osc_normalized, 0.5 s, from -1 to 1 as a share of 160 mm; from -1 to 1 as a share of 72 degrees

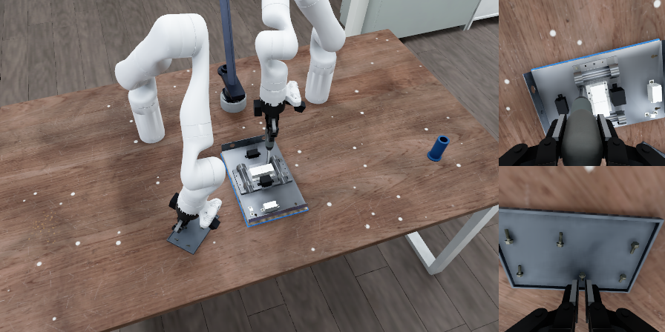R 480 -309 35, -21 -22 -95, 73 -69 0, 7. L 340 16 183, 1 0 -100, 97 -24 1, 34. Camera 1131 -337 1096, -58 21 -78, 32 95 1

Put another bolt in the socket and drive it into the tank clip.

[-0.001, 0.001, -0.030, 0.000, 0.000, 0.000, 0.79, -0.001, 0.000, -0.004, 0.000, 0.000, 0.000, 0.99]
